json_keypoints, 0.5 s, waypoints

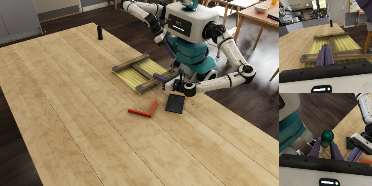R 285 120 177, -36 51 -78, 81 59 1, 32. L 439 125 89, 7 -98 -18, -100 -7 -1, 2. Base. Camera 1138 889 839, -46 -61 -65, -80 60 -1
{"right": {"points": [328.4, 58.5, 270.8, 264.0, 104.8, 177.1, 306.0, 135.2, 177.6]}, "left": {"points": [430.3, 242.3, 110.8, 428.0, 123.9, 88.6, 449.8, 125.4, 88.8]}, "base": [0.0, 0.0, 0.000]}

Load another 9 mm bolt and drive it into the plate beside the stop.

{"right": {"points": [328.8, 61.0, 271.7, 275.9, 114.1, 177.4, 291.8, 126.2, 177.5]}, "left": {"points": [430.7, 242.4, 110.4, 429.3, 124.1, 88.3, 449.2, 125.5, 88.5]}, "base": [0.1, 0.0, 0.000]}
